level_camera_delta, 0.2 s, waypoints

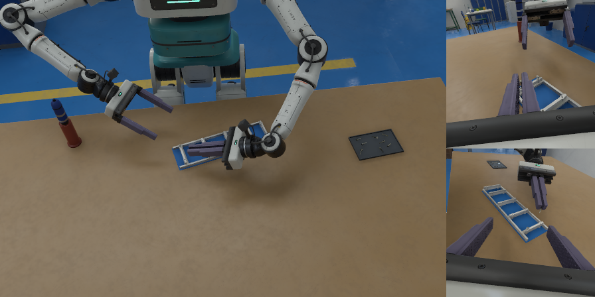R -250 1067 957, 85 42 -32, -35 0 -93, 109. L -147 1090 856, -93 30 19, 19 -3 98, 6. Base. Camera 1920, -4 78 62, 100 5 0

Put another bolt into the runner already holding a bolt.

R500500500 L483506498503499505494 B500500500
